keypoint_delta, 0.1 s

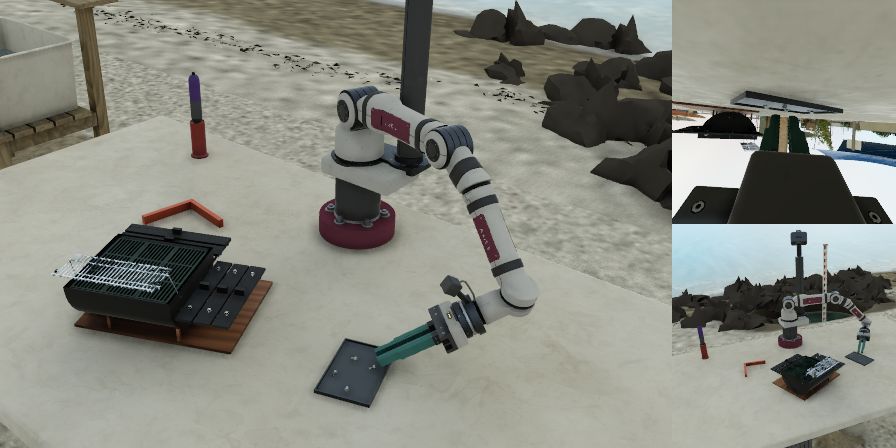R 92 808 1003, -89 44 -11, 13 0 -99, 10. Camera 839, 1 49 87, 100 -1 0

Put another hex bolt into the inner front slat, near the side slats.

R493507501499500501501500492
